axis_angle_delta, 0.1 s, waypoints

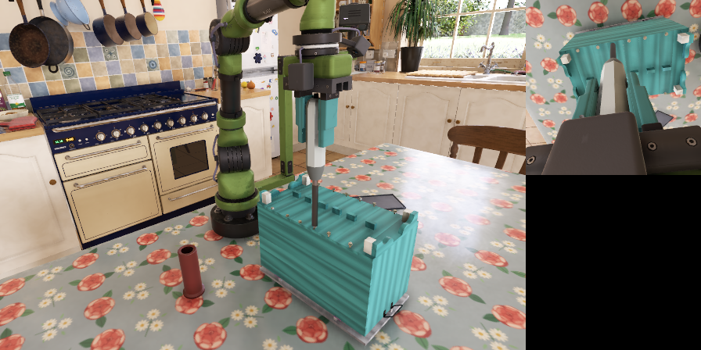R 369 -58 358, 1 0 -100, -100 -9 -1, 32. Camera 718 -415 500, -75 53 -39, 59 80 -5

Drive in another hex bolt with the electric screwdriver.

position: -0.1 -0.1 -0.8; rotation: 0.73 0.68 -0.06 0.1; gripper: 0.0
